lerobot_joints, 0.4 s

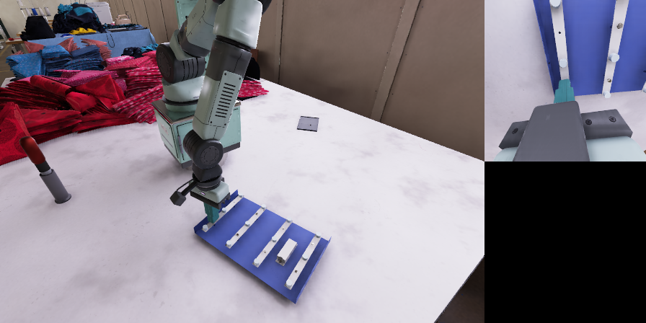R joints -9 54 -30 127 84 24 154, 344 -136 49, 0 0 -100, 92 39 0, 0. Camera 772 -308 553, -69 44 -58, 56 83 -3
{"j1.pos": -8.8, "j2.pos": 54.3, "j3.pos": -29.9, "j4.pos": 127.0, "j5.pos": 83.9, "j6.pos": 24.3, "j7.pos": 154.1, "grip.pos": 0}

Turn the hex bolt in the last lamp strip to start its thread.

{"j1.pos": -9.4, "j2.pos": 53.5, "j3.pos": -30.4, "j4.pos": 127.4, "j5.pos": 82.6, "j6.pos": 24.5, "j7.pos": 155.2, "grip.pos": 0}
